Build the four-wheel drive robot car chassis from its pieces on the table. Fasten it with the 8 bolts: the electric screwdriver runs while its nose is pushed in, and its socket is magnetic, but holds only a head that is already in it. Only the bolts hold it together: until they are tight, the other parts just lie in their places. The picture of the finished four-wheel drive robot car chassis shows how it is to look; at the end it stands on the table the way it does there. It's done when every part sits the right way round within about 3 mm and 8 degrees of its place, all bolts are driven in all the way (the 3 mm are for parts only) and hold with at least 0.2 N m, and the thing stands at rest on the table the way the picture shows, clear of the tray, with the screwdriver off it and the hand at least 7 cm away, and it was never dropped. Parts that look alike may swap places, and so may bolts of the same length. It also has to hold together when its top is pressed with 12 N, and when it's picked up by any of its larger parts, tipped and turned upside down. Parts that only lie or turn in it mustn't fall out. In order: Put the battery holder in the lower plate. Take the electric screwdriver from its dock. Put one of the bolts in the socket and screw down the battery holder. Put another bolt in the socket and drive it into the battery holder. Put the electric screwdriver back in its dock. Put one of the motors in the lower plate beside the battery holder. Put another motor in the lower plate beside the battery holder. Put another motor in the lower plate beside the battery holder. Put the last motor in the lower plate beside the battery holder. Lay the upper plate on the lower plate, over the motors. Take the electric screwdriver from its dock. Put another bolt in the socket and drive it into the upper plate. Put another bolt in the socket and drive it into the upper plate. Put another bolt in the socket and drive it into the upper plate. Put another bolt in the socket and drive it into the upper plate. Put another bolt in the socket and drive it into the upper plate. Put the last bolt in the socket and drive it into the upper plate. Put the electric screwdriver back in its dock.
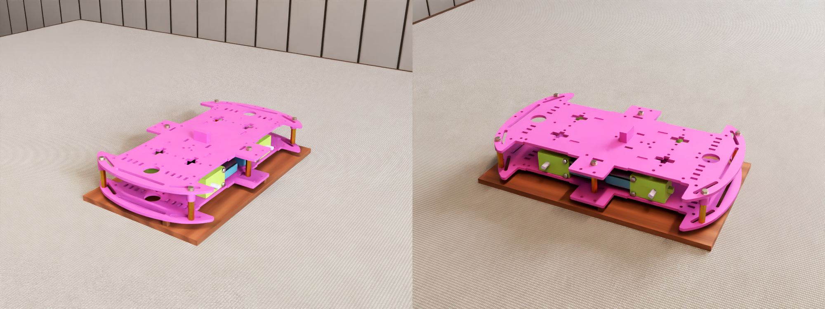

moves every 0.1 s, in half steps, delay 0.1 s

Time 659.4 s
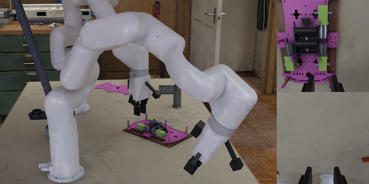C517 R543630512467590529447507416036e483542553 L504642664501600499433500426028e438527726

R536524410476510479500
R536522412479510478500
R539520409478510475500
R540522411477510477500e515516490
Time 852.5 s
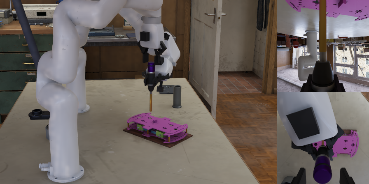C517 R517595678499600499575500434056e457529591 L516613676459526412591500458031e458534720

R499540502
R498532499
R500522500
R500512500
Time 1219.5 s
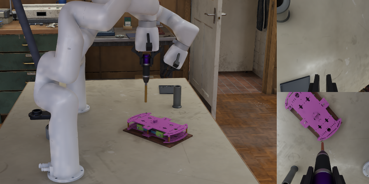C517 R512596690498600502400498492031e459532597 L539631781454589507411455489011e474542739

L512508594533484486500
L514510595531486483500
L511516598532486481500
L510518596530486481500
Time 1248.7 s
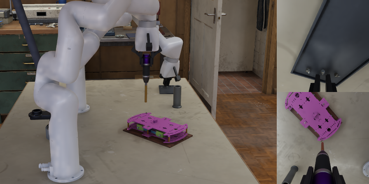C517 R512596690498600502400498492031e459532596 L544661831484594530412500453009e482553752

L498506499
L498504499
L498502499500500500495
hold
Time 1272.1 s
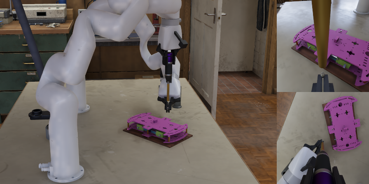C517 R536596689498600501417499445031e472540603 L536650693487553416401500515002e471540737

R500532500
R500524500
R500514500
R501508498
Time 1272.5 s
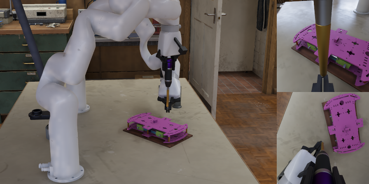C517 R536601689498600501416499445031e472540603 L536650693487553416401500516002e471540737

R502504499
R502504499498490499500 L500498500
R502500501498478499500
R500498500500488500500
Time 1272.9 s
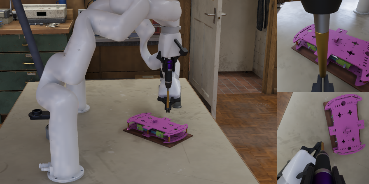C517 R536602688498600501422499437031e473540603 L536650693487553416401500515002e471540737

R500500500500508500500
R498500501500524500500
R496500499500534500500
hold
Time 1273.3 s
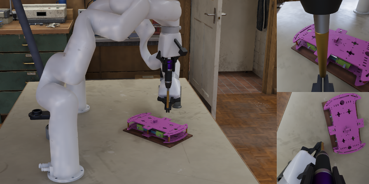C517 R536602688498600501413499451031e472540603 L536650693487553416401500516002e471540737

R501500498500494500500
R501500498500474500500
R502500499500466500500
R502500501498482499500
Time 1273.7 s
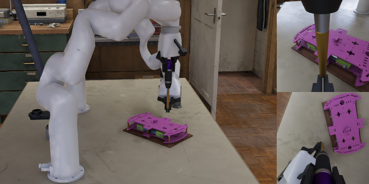C517 R536602688498600502420500440031e472539602 L536650693487553416401500515002e471540737

R499500502498510499500
R500502500500518500500
R501500498500510500500
hold
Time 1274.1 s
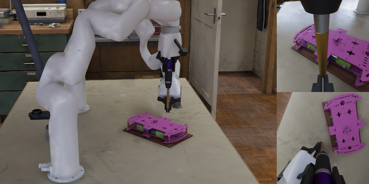C517 R536602688498600501416499445031e472540603 L536650693487553416401500516002e471540737

R500500500
hold
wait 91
L500500500500500500514
L500500500500500500506
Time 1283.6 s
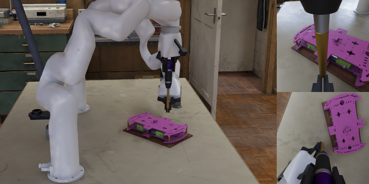C517 R536602688498600501416499445031e472540603 L536650693487553416401500515002e471540737

hold
hold
R499494502
R500484500
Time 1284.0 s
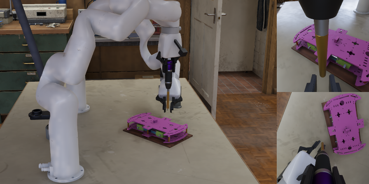C517 R536603688498600501416499445031e472540603 L536650693487553416401500516020e471540737

R499472496500498500500
R496462474501488498500
R495462449503476497500 L499500502
R491476425503464495500 L503498513
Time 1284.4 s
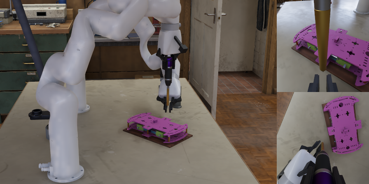C517 R535597684499600501420500440031e469536598 L536650693487553416401500516012e471540737

R485494415502458494500 L503492519
R482500412502456494500 L500476506506500500500
R485496407502456492500 L493460480513500499500
R488496406500456492500 L489448454515500498500
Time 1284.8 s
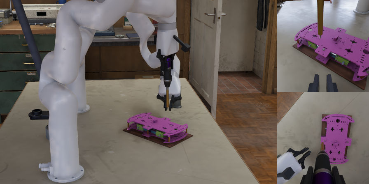C517 R532595666504600504443505418031e454527585 L537646694487556418401500515012e466537736

R486500405500454494500 L484448442518500496500
R486500405500454494500 L481450429520500495500
R486498403498456491500 L478462420521500497500
R485500409498456491500 L476486417521500497500
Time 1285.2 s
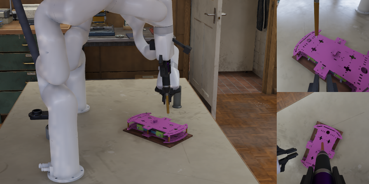C517 R529595644508599506476508403031e437525575 L533635681489567427401500515012e453530732

R487504416498460493500e445504459 L478510420522500495500
R492518436497468495500 L478528418522500495500
R496534460499480498500 L481536423519500497500
R501534482499490498500 L486544443515498498500
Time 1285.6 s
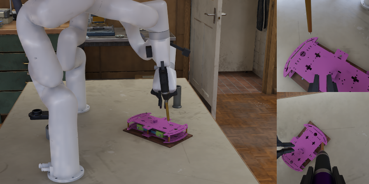C517 R527598628512599508503508400031e429526568 L528638663490578438401500515012e452531727

R505522495 L493544463509498496500
R503508503500500500500 L500534485
R500502500 L502520494
L504512501
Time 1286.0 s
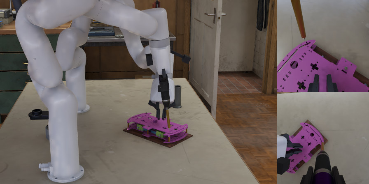C517 R527603627512599508506507400031e429526569 L527647656492582443401500515012e456533723

L500504500500500500500
hold
hold
hold
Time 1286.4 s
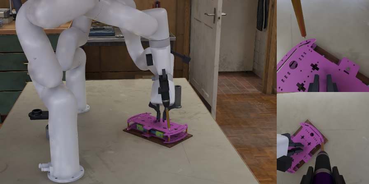C517 R527603627512599508506507400031e429526569 L527647656492582443401500515012e457533723

hold
hold
hold
hold
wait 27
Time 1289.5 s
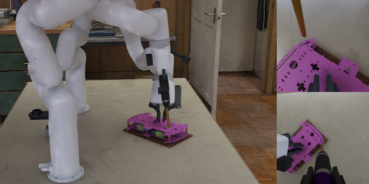C517 R527603627512599508506507400031e429526569 L527647656492582443401500515012e457533723

hold
hold
hold
hold
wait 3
